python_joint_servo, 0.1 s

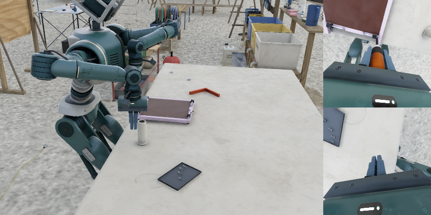R joints 24 106 -30 128 -81 78 -70, 300 -400 152, 0 0 -100, -99 -17 0, 3. L joints 103 6 -92 127 -80 82 119, 225 -26 168, 0 0 -100, 0 -100 0, 30. Torso joints 331. Base. Camera 584 -1502 738, -14 90 -41, 99 16 1
right.servo_j([0.421, 1.842, -0.515, 2.237, -1.421, 1.358, -1.217])
right.gripper.move(0.003)
left.servo_j([1.789, 0.110, -1.603, 2.210, -1.403, 1.437, 2.081])
left.gripper.move(0.030)
torso.move(0.331)
base.move(0.000, 0.000, 0.000)

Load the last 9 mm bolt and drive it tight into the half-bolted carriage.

right.gripper.move(0.006)
left.servo_j([1.788, 0.106, -1.605, 2.210, -1.406, 1.436, 2.086])
left.gripper.move(0.000)
